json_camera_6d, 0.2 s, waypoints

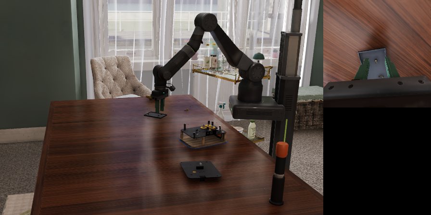R -11 14 2137, -3 96 28, -55 22 -80, 37. Base. Camera 1403, 1 -96 -27
{"arm": {"position": [-0.011, 0.014, 2.137], "rotation": [0.833, 0.178, -0.523, -0.552, 0.221, -0.804], "gripper": 0.037}, "base": [0.000, 0.000, 0.000]}

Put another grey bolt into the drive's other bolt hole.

{"arm": {"position": [-0.012, 0.014, 2.137], "rotation": [0.833, 0.178, -0.523, -0.552, 0.222, -0.804], "gripper": 0.028}, "base": [0.000, 0.000, 0.000]}
